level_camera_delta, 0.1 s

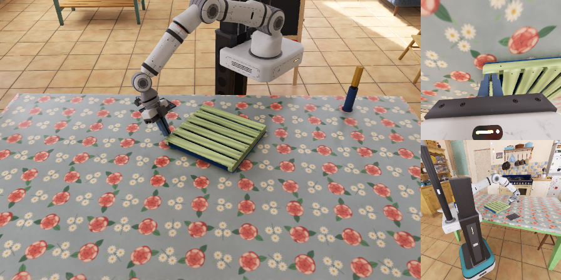R -177 857 1081, 37 90 -23, 53 0 85, 6. Base. Camera 1672, 0 64 77, 100 0 0

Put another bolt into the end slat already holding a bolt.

R500501499500500500494 B500500500
